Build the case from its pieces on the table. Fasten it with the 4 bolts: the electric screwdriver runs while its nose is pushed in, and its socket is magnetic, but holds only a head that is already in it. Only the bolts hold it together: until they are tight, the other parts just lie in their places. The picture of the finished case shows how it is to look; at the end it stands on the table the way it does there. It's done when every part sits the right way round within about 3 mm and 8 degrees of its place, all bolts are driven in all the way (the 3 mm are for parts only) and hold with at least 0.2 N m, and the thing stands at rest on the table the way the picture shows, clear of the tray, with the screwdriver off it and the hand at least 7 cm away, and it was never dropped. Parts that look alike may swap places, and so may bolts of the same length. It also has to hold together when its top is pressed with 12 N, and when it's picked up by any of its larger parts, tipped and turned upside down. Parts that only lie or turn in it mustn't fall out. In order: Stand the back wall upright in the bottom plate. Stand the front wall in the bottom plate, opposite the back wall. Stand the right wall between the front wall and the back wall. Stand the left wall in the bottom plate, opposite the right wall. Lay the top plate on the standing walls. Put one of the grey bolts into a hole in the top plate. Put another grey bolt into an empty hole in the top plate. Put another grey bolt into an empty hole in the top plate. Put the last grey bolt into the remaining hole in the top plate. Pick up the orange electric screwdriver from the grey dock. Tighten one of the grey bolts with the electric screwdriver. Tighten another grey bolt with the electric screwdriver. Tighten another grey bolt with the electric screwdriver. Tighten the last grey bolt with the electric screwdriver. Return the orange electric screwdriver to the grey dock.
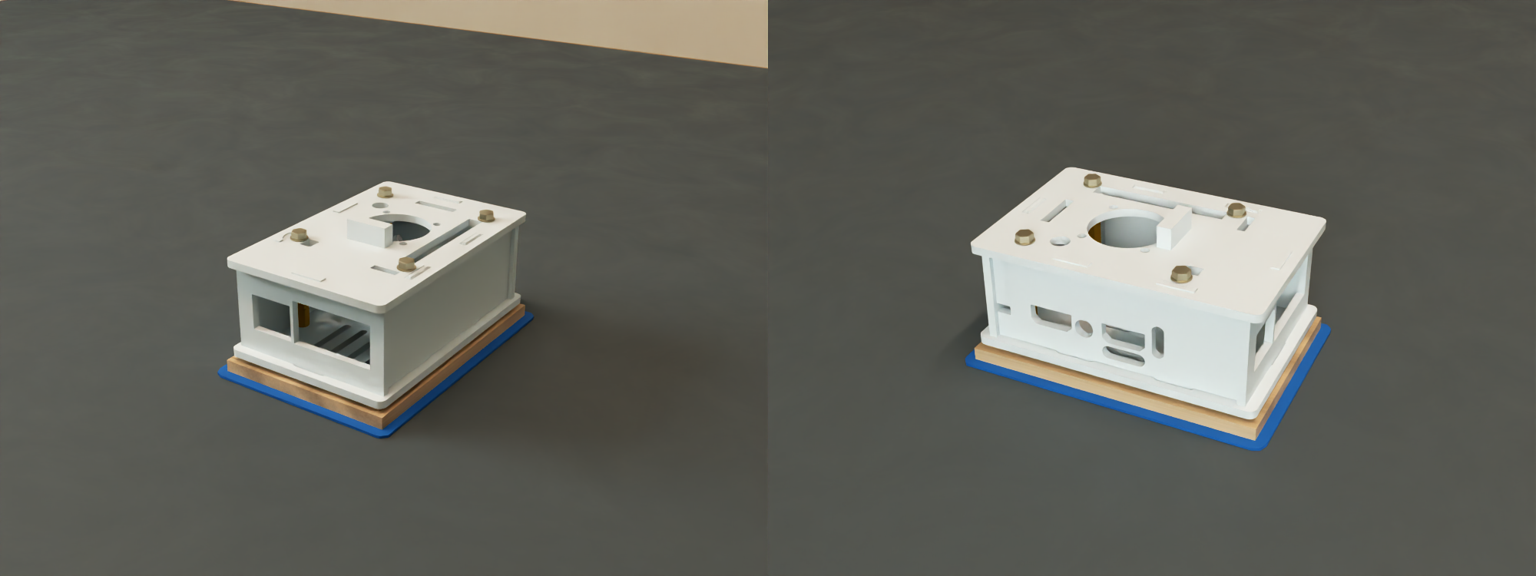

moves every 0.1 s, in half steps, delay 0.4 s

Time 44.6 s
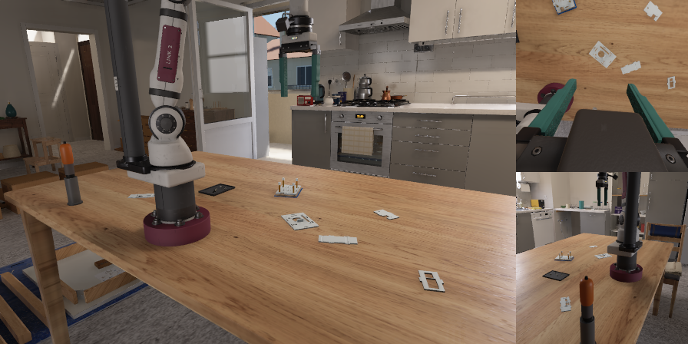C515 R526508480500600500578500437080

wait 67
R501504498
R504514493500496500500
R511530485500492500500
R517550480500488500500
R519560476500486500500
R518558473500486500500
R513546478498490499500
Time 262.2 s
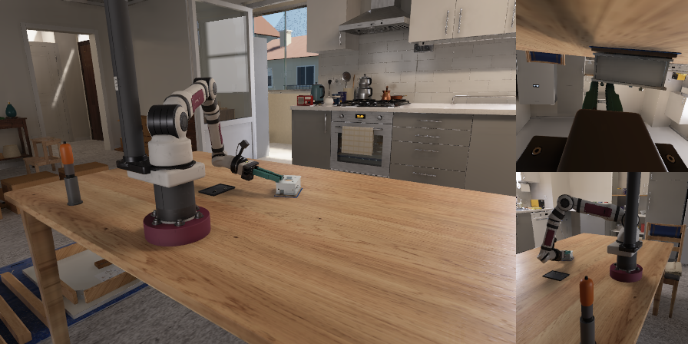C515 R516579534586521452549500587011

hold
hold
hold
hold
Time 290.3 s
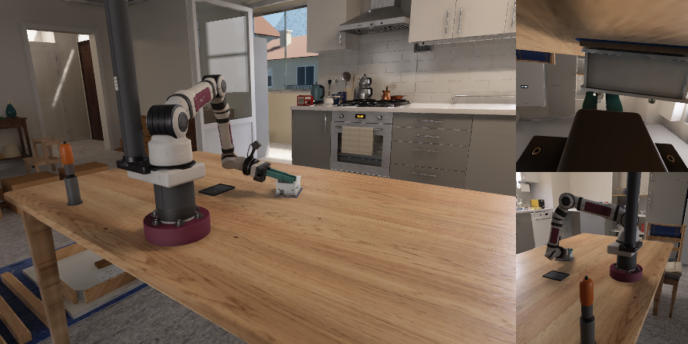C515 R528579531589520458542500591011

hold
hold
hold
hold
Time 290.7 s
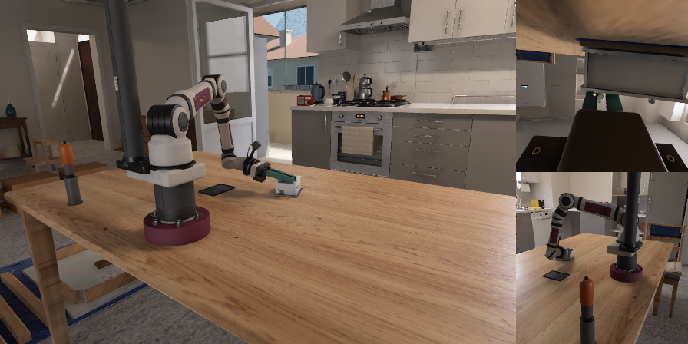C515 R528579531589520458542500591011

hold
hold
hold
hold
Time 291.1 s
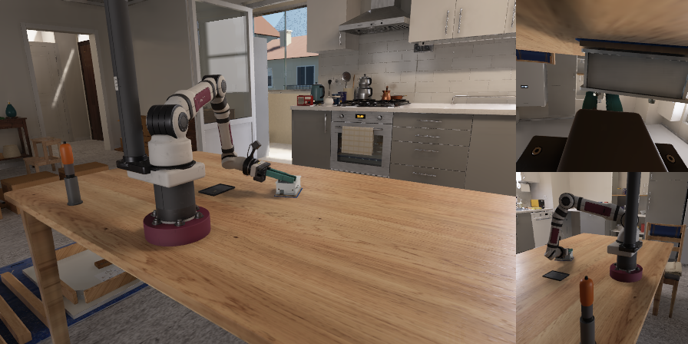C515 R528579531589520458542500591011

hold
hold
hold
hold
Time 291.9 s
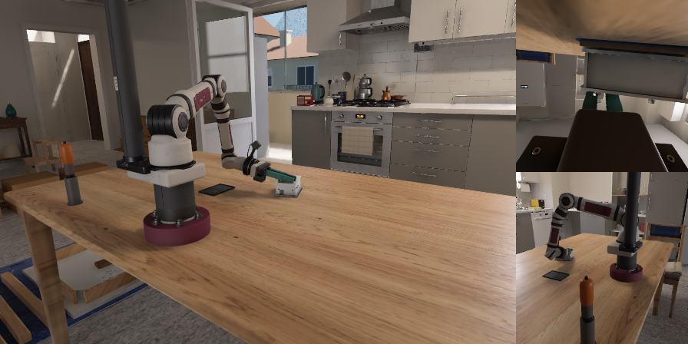C515 R528579531589520458542500591011

hold
hold
hold
hold
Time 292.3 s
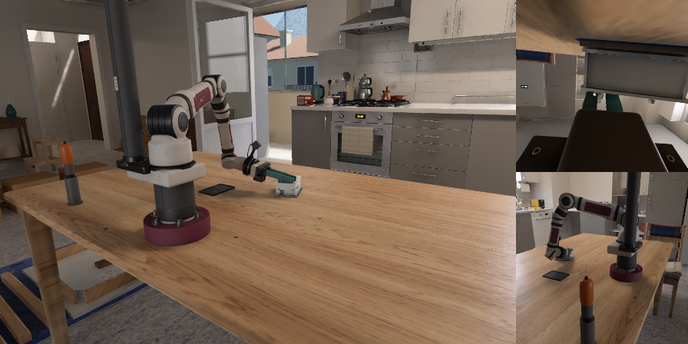C515 R528579531589520458542500591011

hold
hold
hold
hold
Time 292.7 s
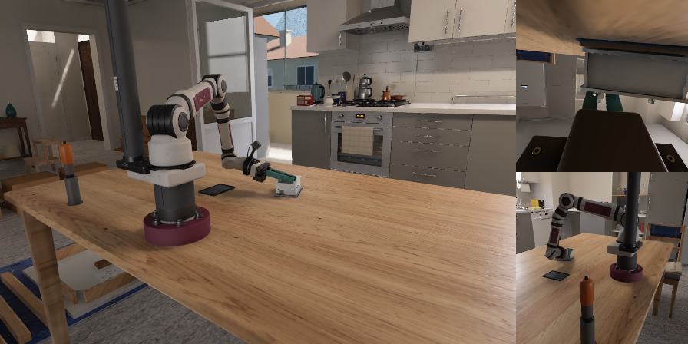C515 R528579531589520458542500591011

hold
hold
hold
hold
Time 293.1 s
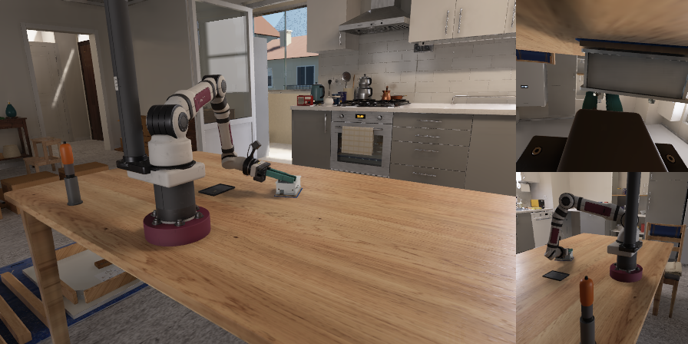C515 R528579531589520458542500591011

hold
hold
hold
hold
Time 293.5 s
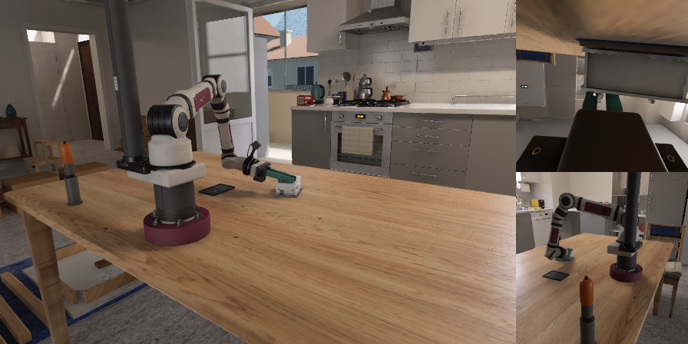C515 R528579531589520458542500591011

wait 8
R499498502
R495492501
R491484504
R482476508500500504500
R475470511498500508500
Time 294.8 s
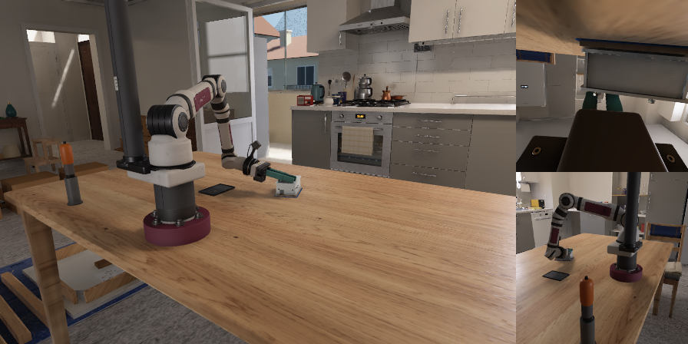C515 R528579531589520458542500591011

R468476511494498518500
R463484511491498527508
R451490513486496540500
R440490516485492549514
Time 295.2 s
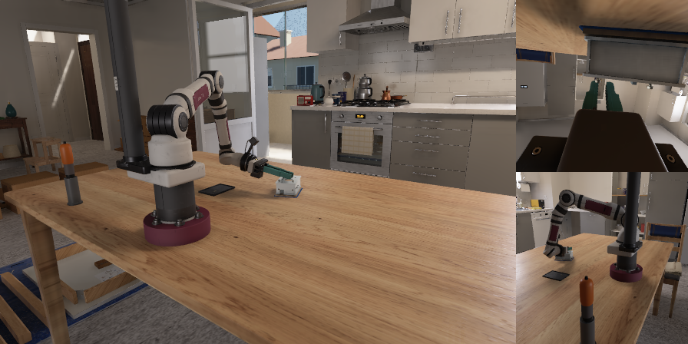C515 R525575532588522459542501591011

R445490515489490547500
R456492512492492537507
R467496509495494529500
R473498507497494526511
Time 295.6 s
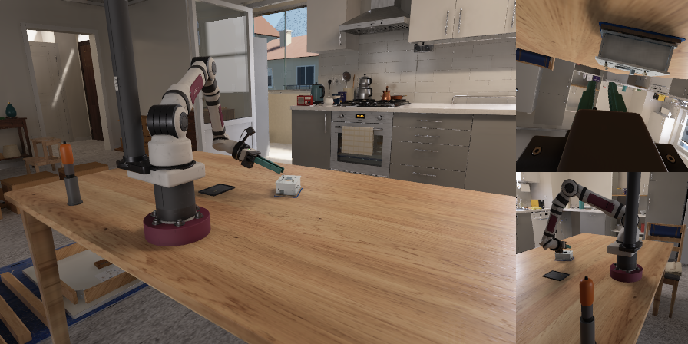C515 R516572535583539459537517591026

R465496508498490531500
R455494511499488538500
R455496511498488536500
R465498508500488528500
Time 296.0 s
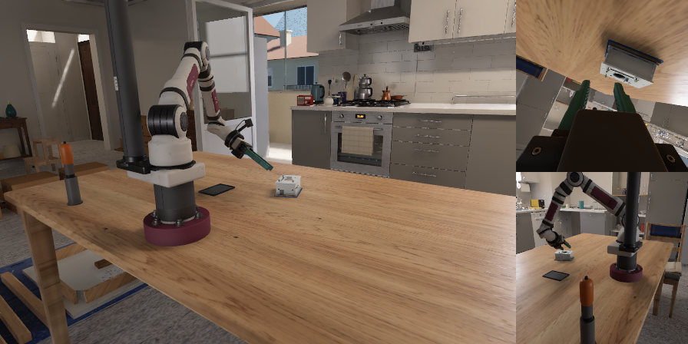C515 R507570537573557462525530592044

R471498506502490524500
R469498505502490524505
R459498506504486530500
R451500509505480535497
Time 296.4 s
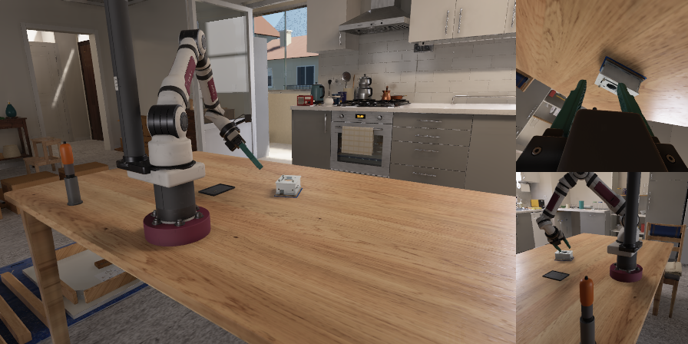C515 R499569539561572467509535593049

R458500508504482530500
R471500506503486523500
R469502505504486521500
R462504506507484525500
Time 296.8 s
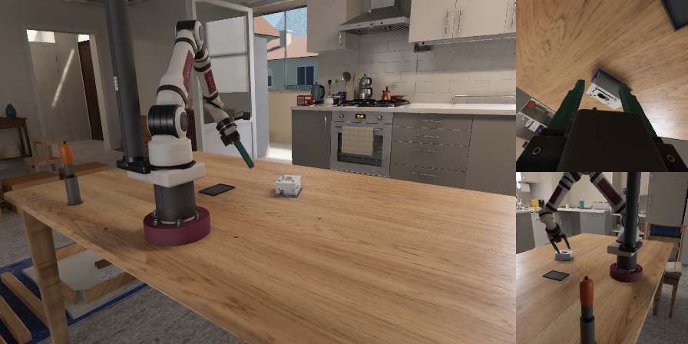C515 R491568541549584474493533594054

R455508506507480527500
R454510508506478529500
R461508507505482524500
R469506505506486517500
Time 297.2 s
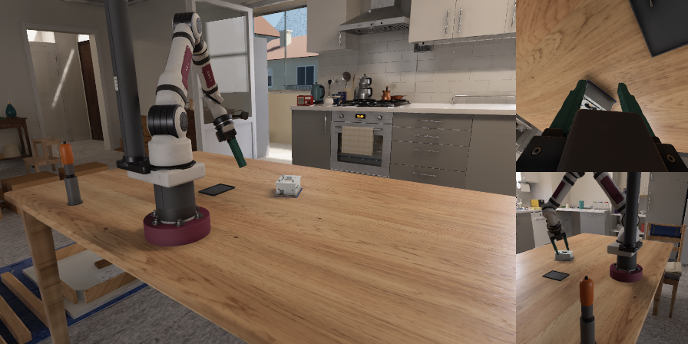C515 R483569542536591482477527593050

R463514504506484517500
R449526508508478523500
R439542509508472526500
R438554508507470525500
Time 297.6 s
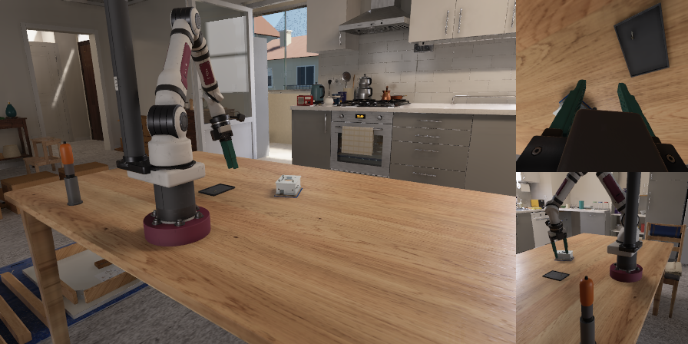C515 R475570544522597490460518590050

R451556504505476519500
R472548505504486514500
R486536504
R495528501501498503500
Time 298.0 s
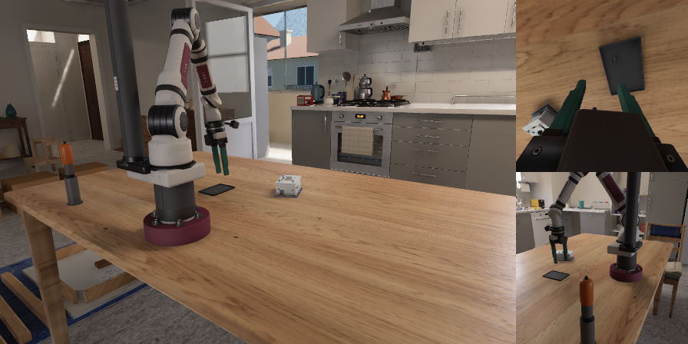C515 R464577545508600498443506582050

R498518499
R500506500
hold
hold
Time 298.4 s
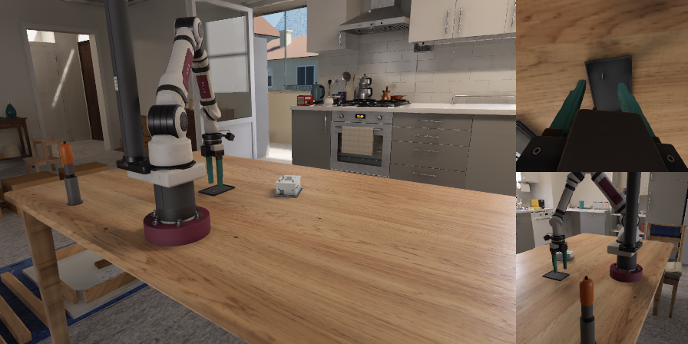C515 R459586546500600500436500577050

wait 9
R500500500500500500462
hold
hold
hold
hold
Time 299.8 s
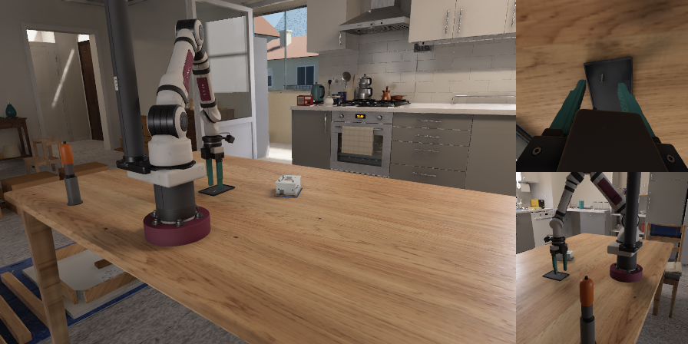C515 R459588546500600500436500577050

hold
hold
R502504501
R502512501
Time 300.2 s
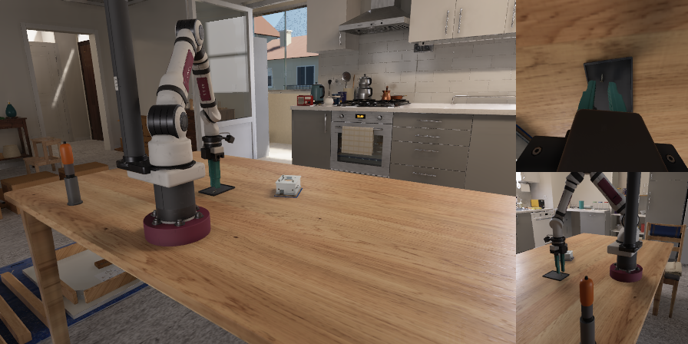C515 R459588546500600500436500577012

R502516501
R501514503
R500512500
R500512500
R500508500
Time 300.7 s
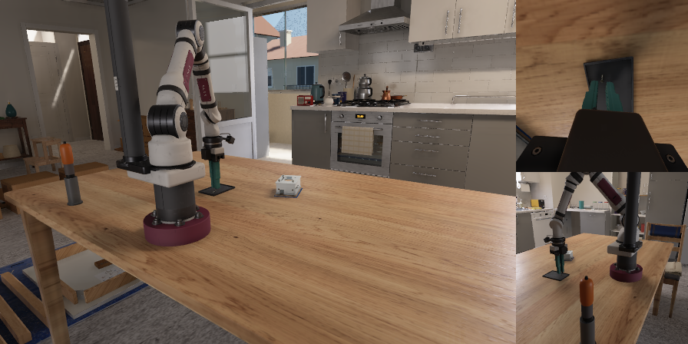C515 R459589546500600500436500577012

hold
R500500500500500500488
hold
hold
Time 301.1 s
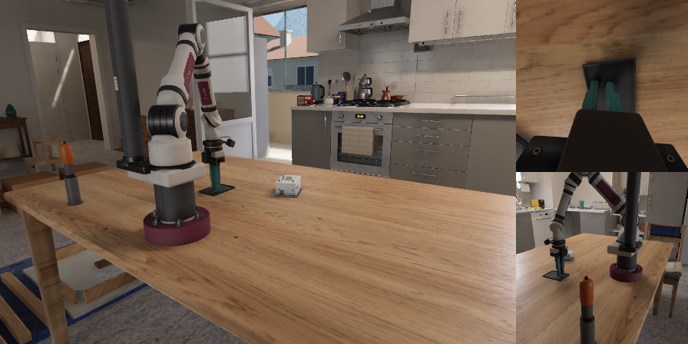C515 R459592546500600500436500577012

hold
hold
hold
hold
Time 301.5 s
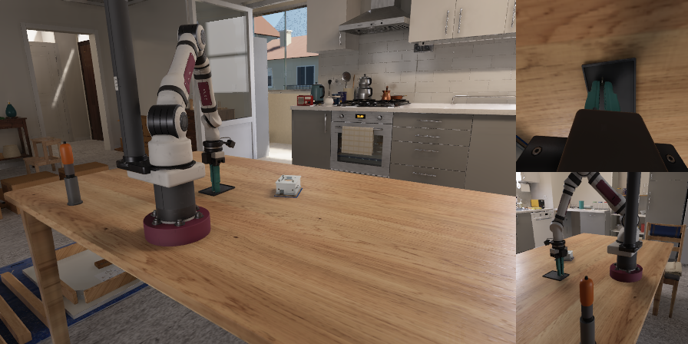C515 R459592546500600500436500577007

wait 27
R498492499
R499480497
R503466499500502500500
R504458500499508502500
R509464501499518502500
R513478501498526503500
R522488501497540505500
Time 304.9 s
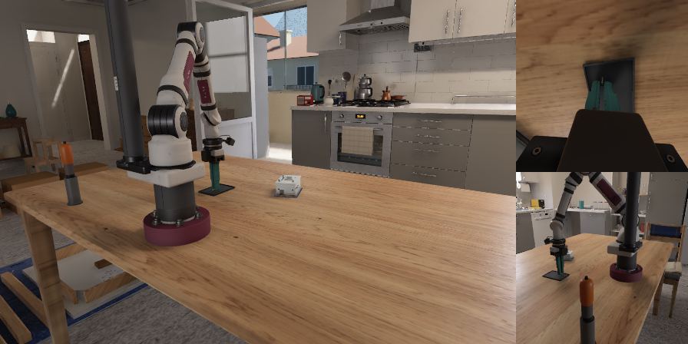C515 R459589546500600500436500577006

R529488503497554505500
R531488502496564507500
R531486502496568507500
R532488500493568508500
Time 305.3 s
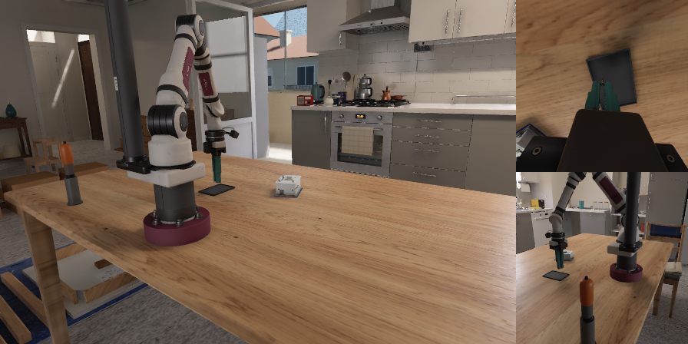C515 R461583546498600500448499585006

R534488501493568508500
R534488501493568508500
R534490501493566508500
R528492500493554508500
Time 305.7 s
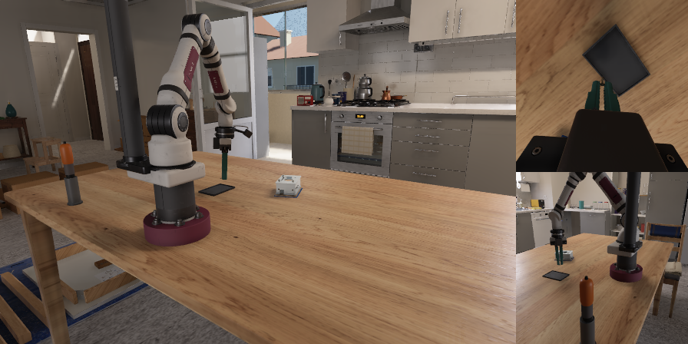C515 R467580547492600499492500600006

R521494500494542506500
R517494498495534504500
R519494499495534504500
R525492501493546508500
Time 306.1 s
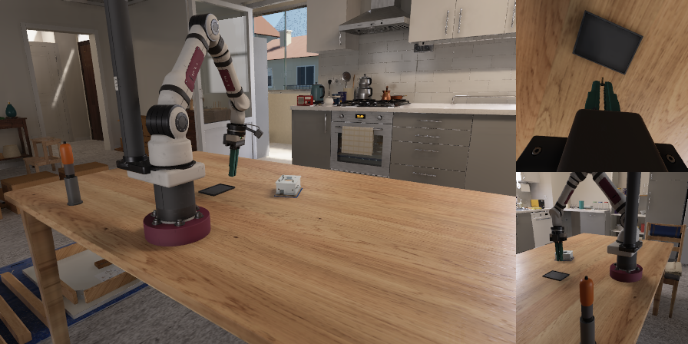C515 R474578547485599500540506592006

R530490501492558509500
R534488501491564511500
R535488499490566513500
R531492499490558513500
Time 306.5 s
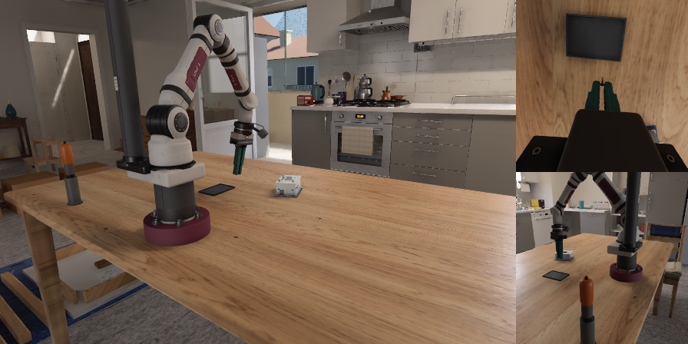C515 R478576547481598501563511577006

R523496500491548511500
R519496499492538509500
R516496500496532507500
R521496500494538510500
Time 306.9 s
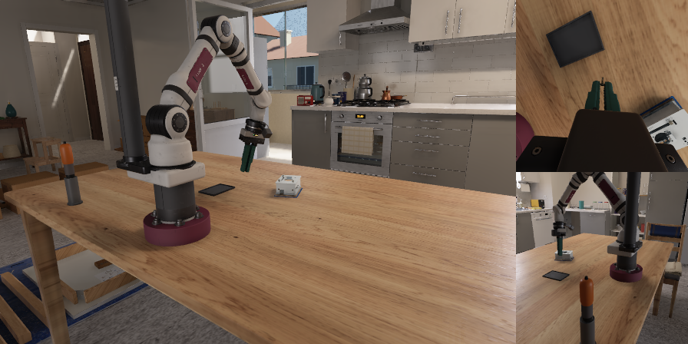C515 R485574548473596505589522540006

R526496499490548513500
R533494498488558516500
R536494498486562520500
R535494499488560521500
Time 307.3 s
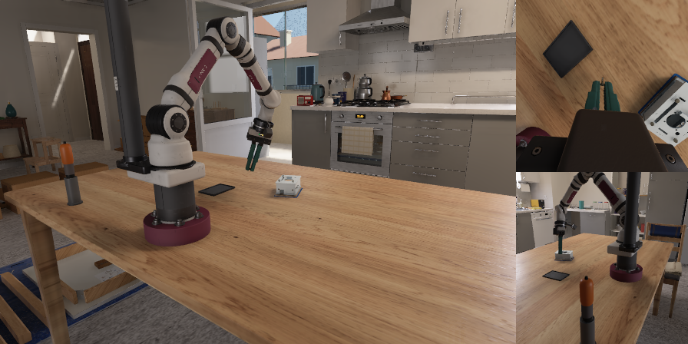C515 R489573548469595509595530513006

R530496501490552517500
R522498501492540514500
R518498501493530512500
R521498500492532514500
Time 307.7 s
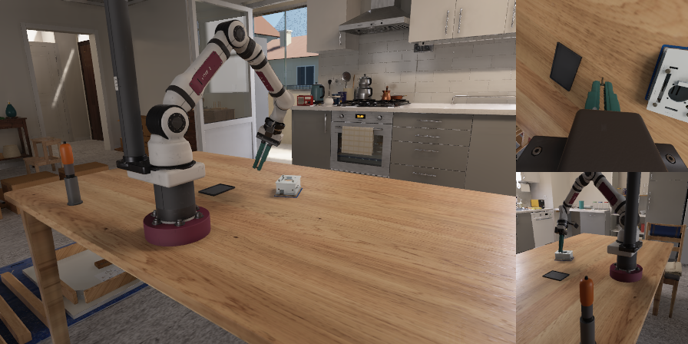C515 R496571548461591515586542470006

R525498501490540517500
R531498499488550521500
R536496498487556527500
R536496498486556529500
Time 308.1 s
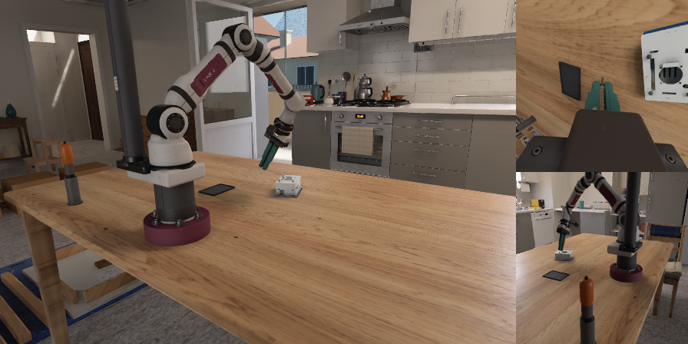C515 R501571549457588522569547445006

R533496498487552527500
R526496499491540520500
R522498499493530517500
R519498499493528517500
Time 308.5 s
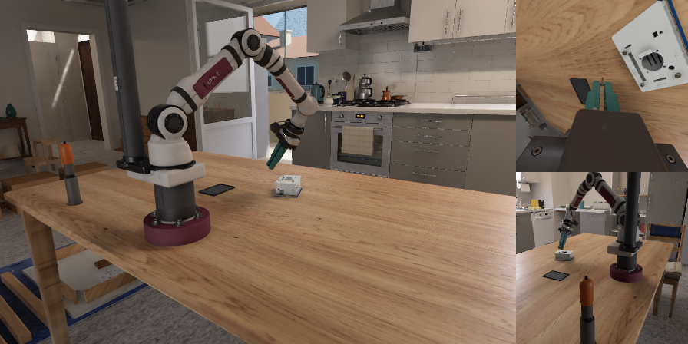C515 R508570549452582531535550421006

R522498499491532520500
R530500501488542528500
R537500500487550534500
R540500498487554539500
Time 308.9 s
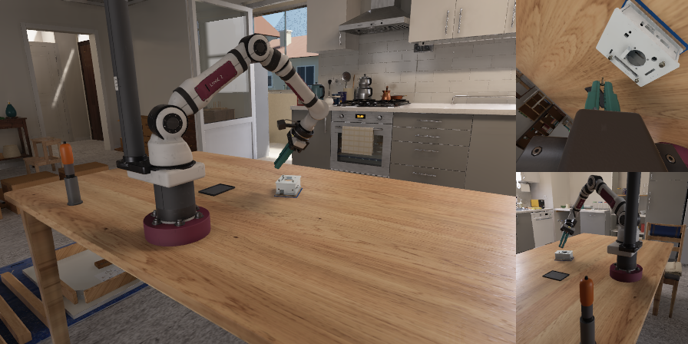C515 R514570548449577539504547412006

R541500496487554543500
R540500495487550543500
R540500495488546541500
R532502497489538535500
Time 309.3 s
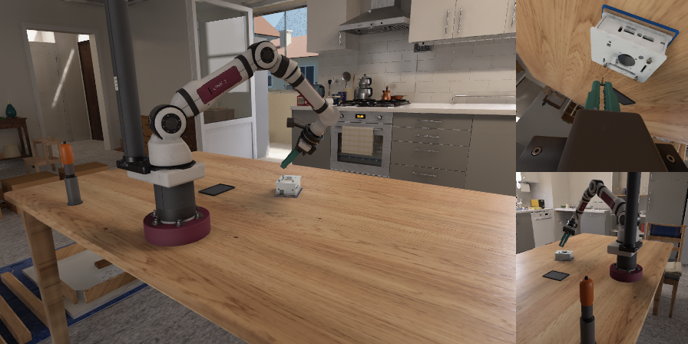C515 R521570548447569549466536413006

R522506501493528528500
R514516504496518519500
R506526506498510511500
R499528509
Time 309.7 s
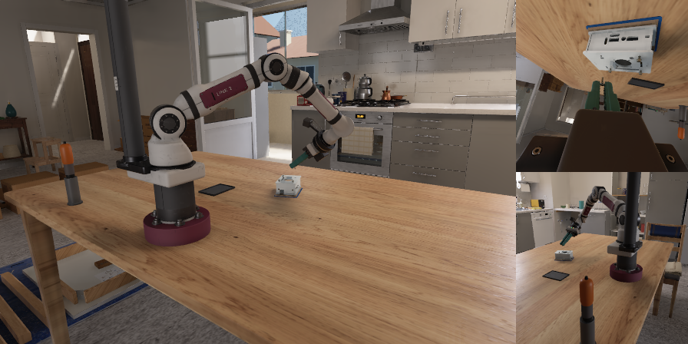C515 R529570547447558562431511429006

R495526509
R497518505
hold
hold
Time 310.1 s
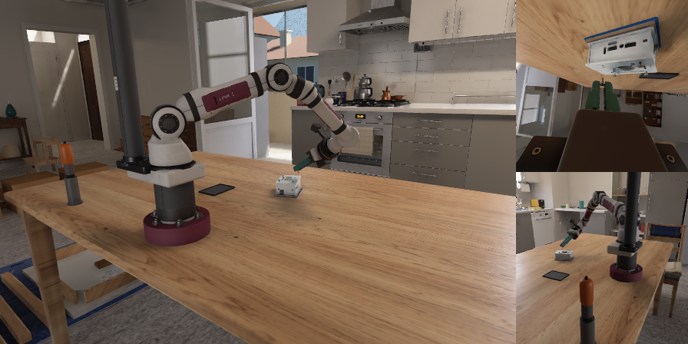C515 R532574547447553566422500437006

R500500500499500502500
hold
hold
hold
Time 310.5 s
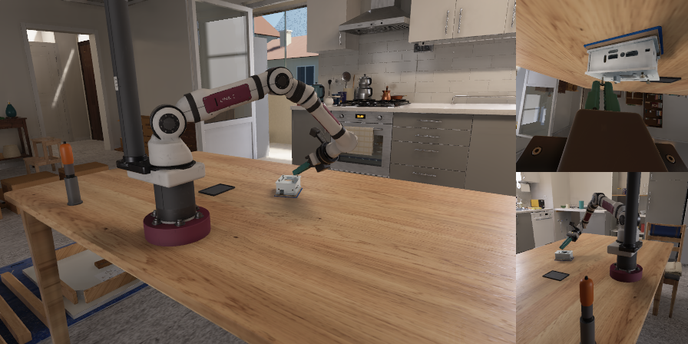C515 R531577548447553566422500437006

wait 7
R500502500
R500506500
R500508500
R500506500
R500504500
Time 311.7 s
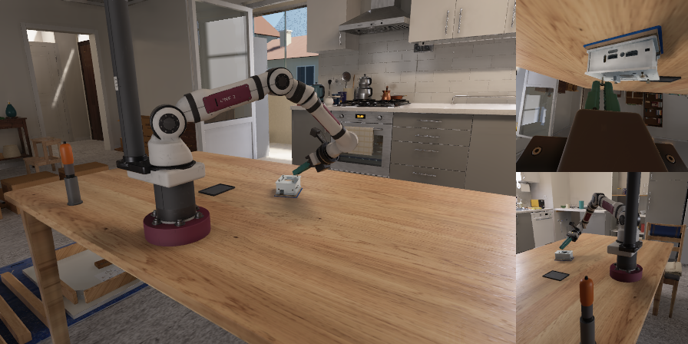C515 R531577548447553566422500437006

R500504500
R499504502
R497504501498502499500
R495504501
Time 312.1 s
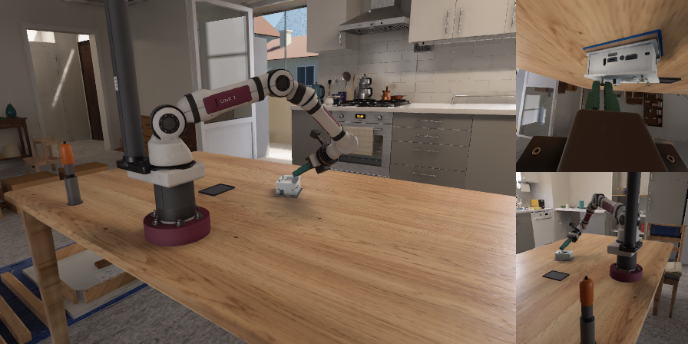C515 R531578548447553566422499437006

R496504502
R498504503
R496504502
hold
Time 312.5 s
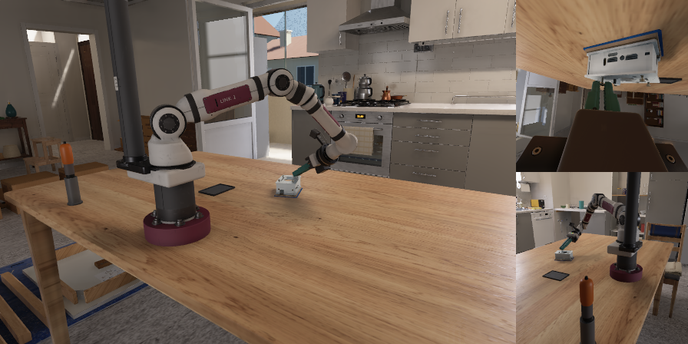C515 R531578548448553567421500438006

R497502501
R499500502504498505500
R500498500515500513500
R501498498524500519500
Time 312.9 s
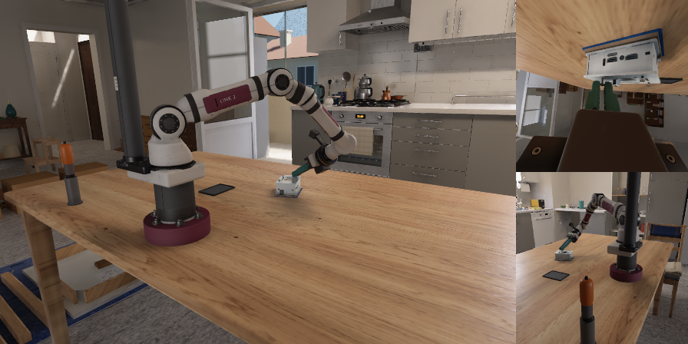C515 R531579549447553566421499438006

R502500497527500521500
R502500497526500520500
R502500497523500520500
R502500497519500516500
